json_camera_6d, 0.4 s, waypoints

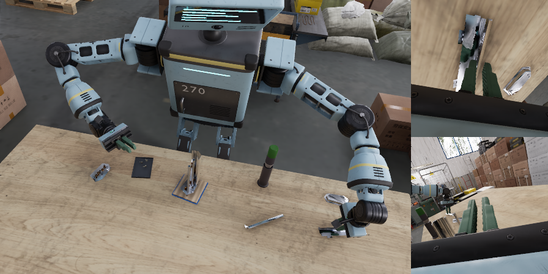R -266 38 1094, 71 38 -60, -69 54 -48, 10. L 498 331 1149, -10 46 88, -5 -89 46, 12. Base. Camera 1007, 8 -74 -67
{"right": {"position": [-0.266, 0.038, 1.094], "rotation": [-0.142, -0.750, -0.646, -0.694, 0.541, -0.475], "gripper": 0.010}, "left": {"position": [0.498, 0.331, 1.149], "rotation": [-0.994, -0.001, -0.107, -0.049, -0.888, 0.458], "gripper": 0.012}, "base": [0.000, 0.000, 0.000]}

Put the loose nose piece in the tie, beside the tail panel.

{"right": {"position": [-0.266, 0.038, 1.094], "rotation": [-0.147, -0.748, -0.648, -0.700, 0.541, -0.466], "gripper": 0.010}, "left": {"position": [0.497, 0.334, 1.155], "rotation": [-0.994, -0.004, -0.106, -0.046, -0.886, 0.462], "gripper": 0.011}, "base": [0.000, 0.000, 0.000]}
